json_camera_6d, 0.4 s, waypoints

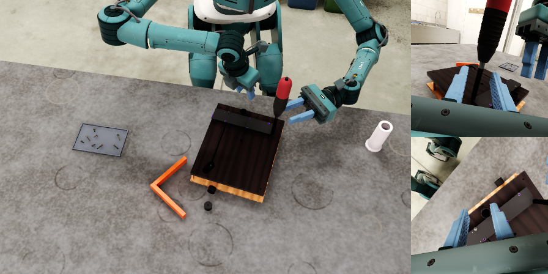R 115 -131 1200, 26 44 86, 70 53 -48, 34. L 230 -64 1155, -90 33 -30, -44 -72 53, 36. Base. Camera 1830, 0 -54 -84
{"right": {"position": [0.115, -0.131, 1.200], "rotation": [0.661, -0.730, 0.171, 0.704, 0.526, -0.476], "gripper": 0.034}, "left": {"position": [0.230, -0.064, 1.155], "rotation": [0.040, -0.607, -0.793, -0.440, -0.724, 0.532], "gripper": 0.036}, "base": [0.000, 0.000, 0.000]}

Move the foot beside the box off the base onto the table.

{"right": {"position": [0.113, -0.107, 1.207], "rotation": [0.374, -0.785, 0.494, 0.927, 0.309, -0.212], "gripper": 0.034}, "left": {"position": [0.231, -0.063, 1.156], "rotation": [0.039, -0.606, -0.794, -0.440, -0.724, 0.531], "gripper": 0.036}, "base": [0.000, 0.000, 0.000]}
